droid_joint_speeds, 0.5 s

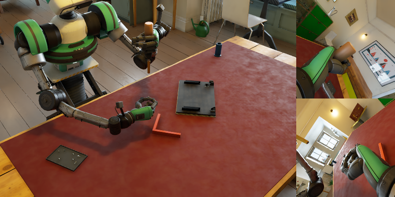R joints 50 6 -36 56 121 -63 1, 545 108 910, -57 81 9, 82 58 -2, 0, tips 18 38 106, 19 51 107, 7 44 70, -10 41 62, -22 40 56. L joints 52 19 -8 107 84 -62 65, 534 40 1211, -19 -98 4, -98 19 -1, 0, tips 14 -46 121, 23 -44 124, 5 -46 123, -9 -34 66, -21 -35 66. Torso joints 206. Base. Camera 1409 -653 1720, -62 54 -58, 66 75 0

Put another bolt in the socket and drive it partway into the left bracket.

[0.00, 0.00, 0.00, 0.00, 0.00, 0.00, 0.00, 1.00, 0.000, 0.000, 0.000, 0.000, 0.000, 0.000, 0.000, 0.000, 0.000, 0.000, 0.000, 0.000, 0.000, 0.000, 0.000, -0.12, -0.07, 0.00, -0.32, 0.49, -0.33, -0.60, 1.00, 0.000, 0.000, 0.000, 0.000, 0.000, 0.000, 0.000, 0.000, 0.000, 0.000, 0.000, 0.000, 0.000, 0.000, 0.000, 0.000, 0.000, 0.000, 0.000]
